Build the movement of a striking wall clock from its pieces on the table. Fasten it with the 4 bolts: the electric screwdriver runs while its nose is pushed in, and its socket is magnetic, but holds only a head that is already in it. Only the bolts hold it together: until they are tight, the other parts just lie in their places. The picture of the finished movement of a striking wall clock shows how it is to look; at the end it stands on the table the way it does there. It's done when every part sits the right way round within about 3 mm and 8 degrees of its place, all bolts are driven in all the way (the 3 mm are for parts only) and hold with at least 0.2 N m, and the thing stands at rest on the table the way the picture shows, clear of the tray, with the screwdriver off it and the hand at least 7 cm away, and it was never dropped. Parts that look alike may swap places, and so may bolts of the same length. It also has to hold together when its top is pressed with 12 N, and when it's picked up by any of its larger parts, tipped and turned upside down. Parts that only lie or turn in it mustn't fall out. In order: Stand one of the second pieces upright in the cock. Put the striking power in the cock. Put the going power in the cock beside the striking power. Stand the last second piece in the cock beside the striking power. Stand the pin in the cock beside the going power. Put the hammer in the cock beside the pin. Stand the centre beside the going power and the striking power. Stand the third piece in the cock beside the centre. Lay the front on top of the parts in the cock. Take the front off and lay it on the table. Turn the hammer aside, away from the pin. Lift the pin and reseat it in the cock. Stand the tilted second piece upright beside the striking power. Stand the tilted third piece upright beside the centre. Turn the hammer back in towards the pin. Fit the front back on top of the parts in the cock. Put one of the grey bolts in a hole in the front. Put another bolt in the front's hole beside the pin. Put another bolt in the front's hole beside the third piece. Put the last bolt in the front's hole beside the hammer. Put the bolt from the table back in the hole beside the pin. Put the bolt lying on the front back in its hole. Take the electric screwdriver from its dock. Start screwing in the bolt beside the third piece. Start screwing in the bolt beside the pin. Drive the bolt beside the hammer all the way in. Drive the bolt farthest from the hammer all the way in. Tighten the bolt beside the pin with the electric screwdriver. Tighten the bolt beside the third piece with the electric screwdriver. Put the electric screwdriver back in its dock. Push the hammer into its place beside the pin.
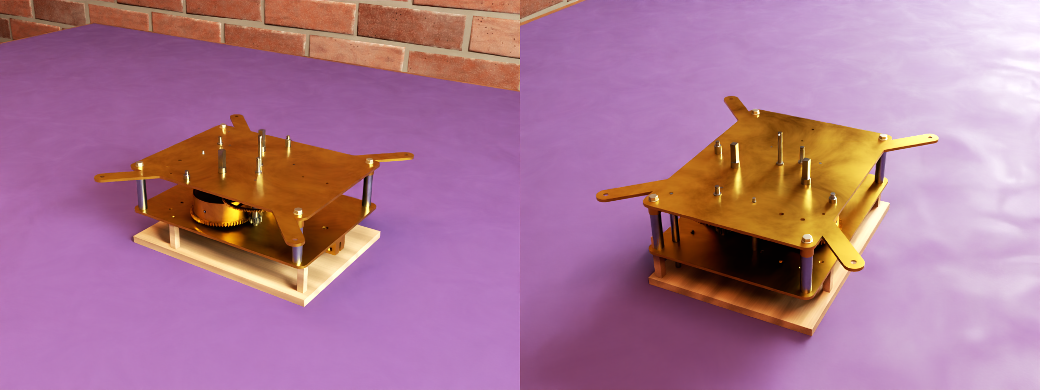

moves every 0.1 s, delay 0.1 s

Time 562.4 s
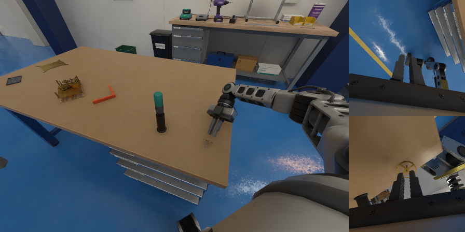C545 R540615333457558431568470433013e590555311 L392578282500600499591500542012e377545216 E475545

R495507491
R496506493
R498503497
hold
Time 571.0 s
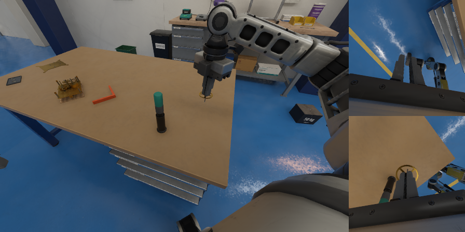C545 R529568345500600500560500420003e592532315 L392578282500600499591500542012e377545216 E475545

R488500501500498500500 L495500489500497500500 B491500524
R483499502501496500500 L491500483500496500500 B487500535
R480499502501495500500 L489500481500495500500 B484499546
R479500502500495500500 L490500481500495500500 B481499555
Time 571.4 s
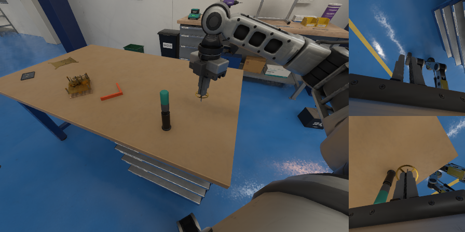C545 R524568346499600500562500422003e588533317 L390578278500600499589501545012e376544211 E475545

R480500502500496500500 L492500482500496500500 B478499562
R482499501501496500500 L493500483500497500500 B476499568
R485499501501496500500 L494499486500497500500 B475498573
R488500501 L495500489500497500500 B474498576
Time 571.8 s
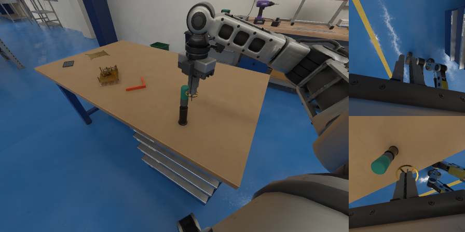C545 R515568347500600500567500426003e580533321 L386578270500600499586501550012e376541202 E475545

R492500501500498500500 L496500492 B473498577
R495500500 L498500495500499500500 B473498577
B475498574
R502500500500501501500 L502500502 B476498570
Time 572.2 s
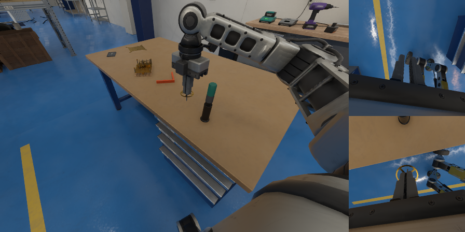C545 R512568347500600500570500428003e577533323 L385578267500600500585500553012e376539197 E475545

R507500500 L503500507500501500500 B478498564
R510500499500502500500 L504499509500502500500 B480499557
R513500499500503500500 L505500512500503500500 B484500548
R516501499500504500500 L506501515500504500500 B487500538
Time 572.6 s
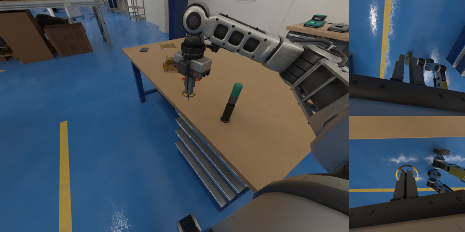C545 R514568347500600500569500427003e579533322 L386578269500600500585500552012e376540200 E475545

R519501499500504500500 L508500517499504500500 B491499527
R521500499499504500500 L510499519499504500500 B494500516
R522500498499505500500 L510500520500505500500 B499500506
R519500497500505500500 L509501518500505500500 B504500501
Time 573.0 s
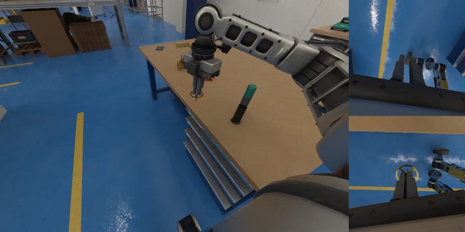C545 R522568346499600500564500423003e585533319 L389578276500600499588500547012e376543209 E475545

R515500498500503500500 L508500514500503500500 B510500499
R509501499499502500500 L505500509500502500500 B516500500
R504501500 L501501504 B522500500
B527500500
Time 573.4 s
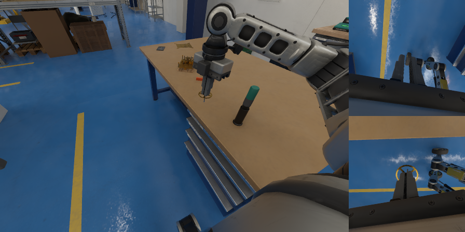C545 R528568345499600500560500420003e591533316 L392578282500600499591500542012e377545216 E475545

B533500499
B539500499
B544500500
B548500500
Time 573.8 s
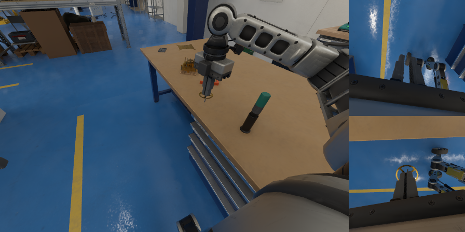C545 R529568345499600499560500420003e591533315 L392578282500600499591500542012e377545216 E475545

B552500499
R500500500 L500500501 B557500499
R500500500 B561500499
B564500499
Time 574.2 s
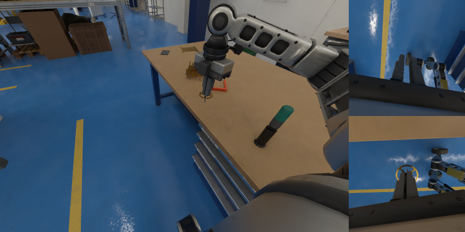C545 R529568345499600499560500420003e591533315 L392578282500600499591500542012e377545216 E475545

B566500499
B568500499
B570500499
B572500499
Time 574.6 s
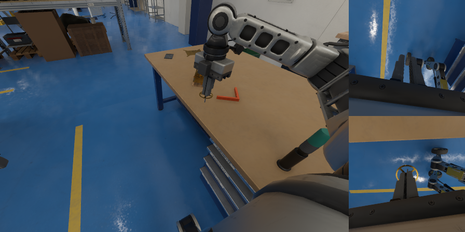C545 R529568345499600499560500420003e591533315 L392578283500600499591500542012e377545216 E475545

B573500499
B573500499
B572500499
B572500499
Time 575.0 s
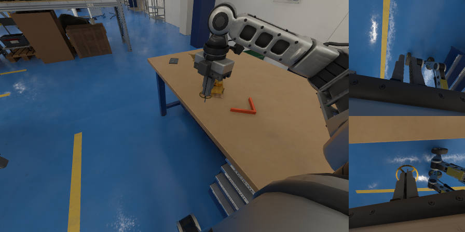C545 R529568345499600499560500420003e592533315 L392578282500600499591500542012e377545216 E475545

B571500499
B569500499
B566500499
R500500500501500500500 B563500499
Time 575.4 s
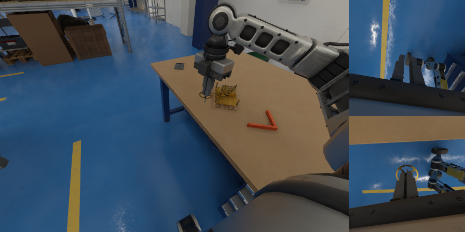C545 R529568345499600499560500420003e592533315 L392578282500600499591500542012e377545216 E475545

L500500499 B560500500
B557500500
B553500499
R501499499 L501500500 B549500499
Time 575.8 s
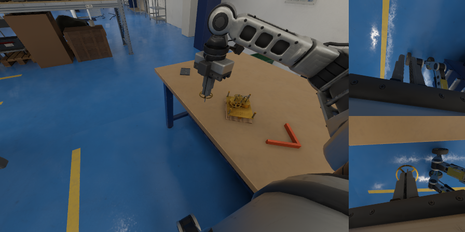C545 R529568345499600500560500420003e592533315 L392578282500600499591500542012e377545216 E475545

B544500499
B539500500
R499500500 B534500500
B528500500
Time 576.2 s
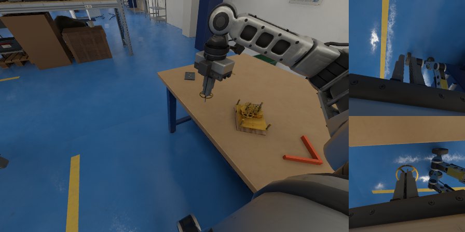C545 R529568345499600500560500420003e592533315 L393578282500600499591500542012e377545216 E475545

R500500500 B522500499
B516500499
L500499499 B510500500
B504500500
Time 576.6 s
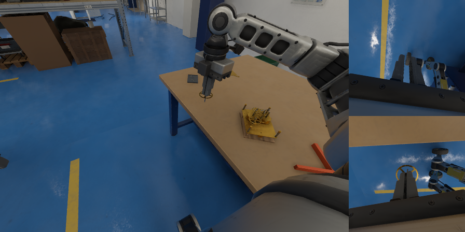C545 R529568345499600500560500420003e592533315 L393578282500600499591500542012e377545216 E475545

R503500499500501500500 L501499501 B501500492
R510500497500502500500 L505500508500502500500 B500500477
R520500496500504500500 L511500518500505501500 B500500459
R527500494500506500500 L516500524500507501500 B500500446
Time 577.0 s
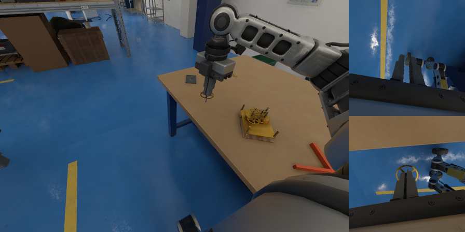C545 R531568345500600500558500419003e593533314 L393578284500600499591500541012e377546218 E475545

R527500493499506500500 L516499523500506500500 B500500438
R521500494499505500500 L512500518500504500500 B500500435
R512500496500503500500 L507500511501503500500 B501500437
R503500499 L501500502501501500500 B501500445
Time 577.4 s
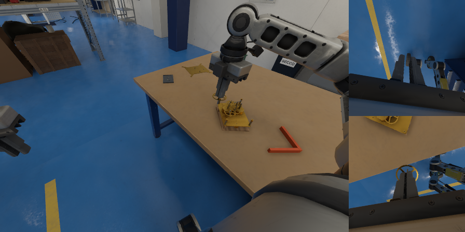C545 R541568342499600499551500414003e601532307 L399578293500600499595500533012e380547228 E475545

R492500502500498500500 L495500493500498500500 B500500458
R482499505500496499500e486498513 L489501485500496500500 B500500474
R474499507500494499500 L485500478500494500500
R471500507500494500500 L484500476500494500500
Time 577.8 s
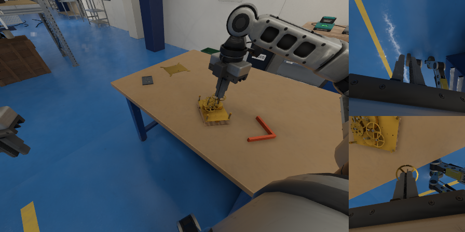C545 R538569343500600500553500415003e599533309 L398578291500600499594501534012e379547226 E475545

R477501505500495500500 L488501480500495500500
R487500503501497500500 L494500488500497500500
hold
R499500500 L499500499
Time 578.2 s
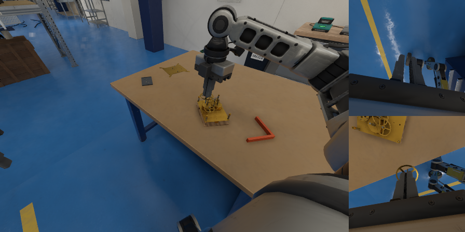C545 R529570345500600500559500419003e592534315 L393579283500600499591501541012e377546216 E475545

R499499500
hold
R500500500
hold
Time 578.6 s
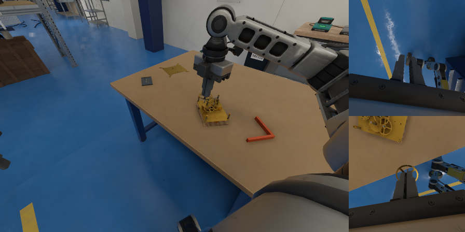C545 R529570345500600500559500419003e591534315 L393579282500600499591501541012e377546216 E475545

R500500500
hold
R504504504500498500500
R513514511500494500500
R522524519500491500500
R528529525500489501500
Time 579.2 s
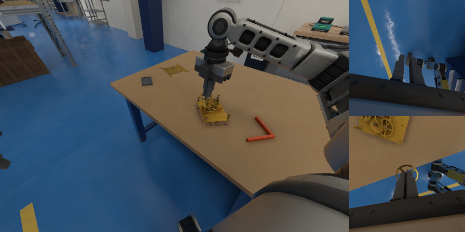C545 R531572347500600500563500422003e593534314 L393579282500600499591501541012e377546216 E475545

R529530528501488501500
R528530529501487500500
R528530529501487500500
R528530528501487500500
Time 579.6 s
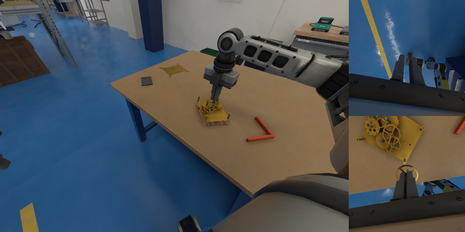C545 R543585359499600500575501434003e597537311 L393579282500600499591501541012e377546216 E475545

R526527525501487500500
R521523521501489500500
R515516515501493500500
R507508506501497500500
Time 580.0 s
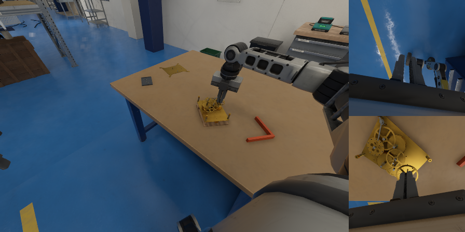C545 R554597370499600501586501449003e596540311 L393579282500600499591501541012e377546216 E475545

hold
R500499500
hold
hold
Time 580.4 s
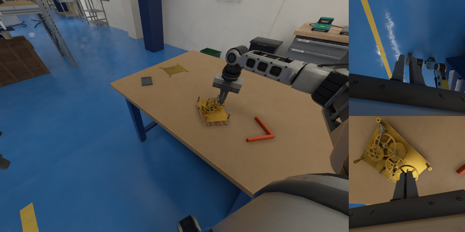C545 R556599372499600501588502452003e596541311 L393579282500600499591501541012e377546216 E475545

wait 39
R500502500
R500508501
R500515502500500501500
R499518502
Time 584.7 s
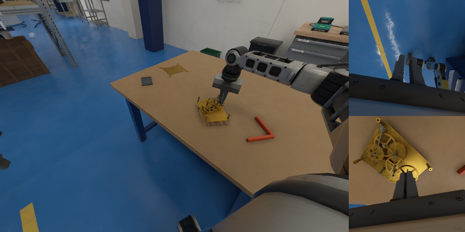C545 R556600372499600501587502452003e596541311 L393579282500600499591501541012e377546216 E475545

R500517501
R500512500
R500508500
R500505500
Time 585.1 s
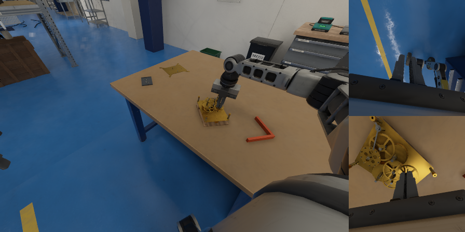C545 R556607372498600501587503452003e595544311 L393579282500600499591501541012e377546216 E475545

R501504500
R501503500
R501503501
Re499497501
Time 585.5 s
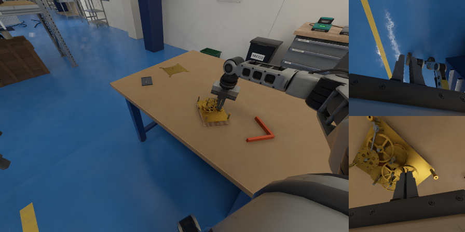C545 R556609373498600501587503452003e595544311 L393579282500600499591501541012e377546216 E475545

hold
hold
hold
hold
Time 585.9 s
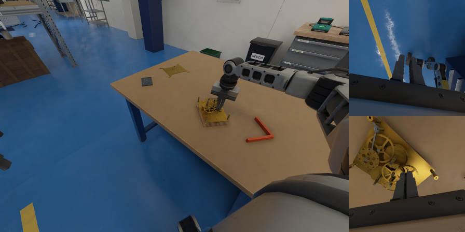C545 R556610373498600501587503452003e595544311 L393580282500600499591501541012e377546216 E475545

R500502500
R500501500
R501499500
R501498500502500501500
R500498500504500503500
R500500500503500503500
R500502501501500502500
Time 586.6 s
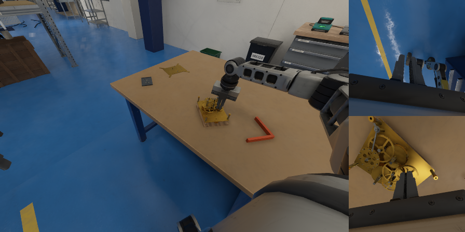C545 R557609373496600504587506452003e596543310 L393580282500600499591501541012e377546216 E475545

R500503501
R500502500
hold
hold
hold
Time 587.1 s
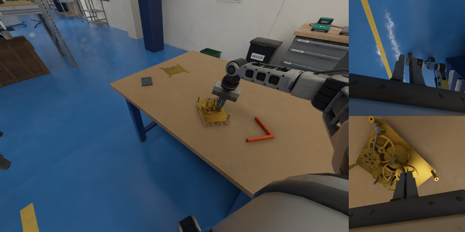C545 R557610373494600505587508452003e597543309 L393580282500600499591501541012e377546216 E475545

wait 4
R500499499
hold
R499498499
R499499499
R500501500
R501503500
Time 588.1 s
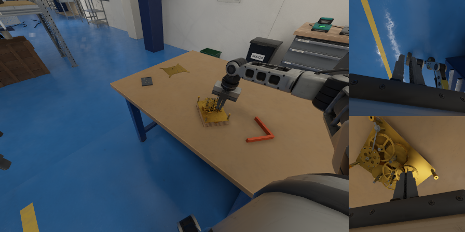C545 R556609372494600505587508452003e597543309 L393580282500600499591501541012e377546216 E475545

hold
R500502499
hold
hold
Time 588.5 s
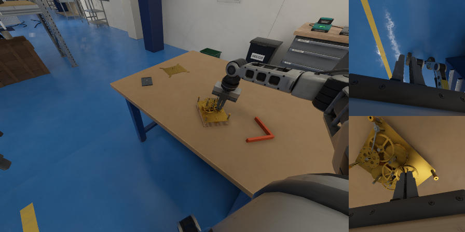C545 R556610372494600506587508452003e597543309 L393580282500600499591501541012e377546216 E475545

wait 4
R500500500
R500499500
R500498501
hold
R500501501
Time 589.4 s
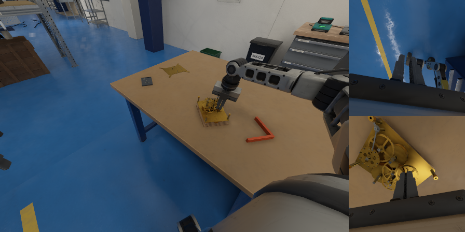C545 R557609373494600505587508452003e597543309 L393580282500600499591501541012e377546216 E475545

R500502500
R500503500
R500503500
hold
hold
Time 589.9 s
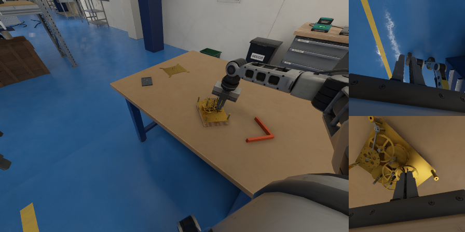C545 R557610373494600505587508452003e597544309 L393580282500600499591501541012e377546216 E475545

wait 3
R500502500
R500501500
R500499500
R499499500
hold
R499501501
R500502501
R500502500
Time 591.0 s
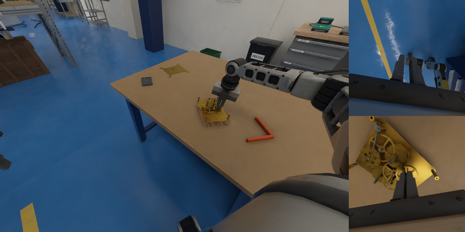C545 R556609373494600505587508452003e597544310 L393580282500600499591501541012e377546216 E475545

R500503499
hold
hold
R500501500
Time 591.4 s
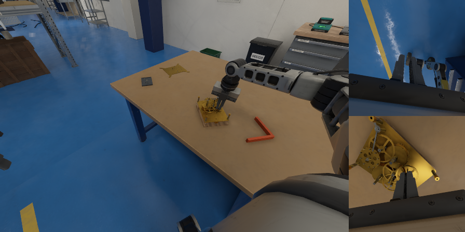C545 R556610373494600505587508452003e597544309 L393580282500600499591501541012e377546216 E475545

hold
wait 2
R500501500498500499500
R500500501497500498500
R501500502497500497500
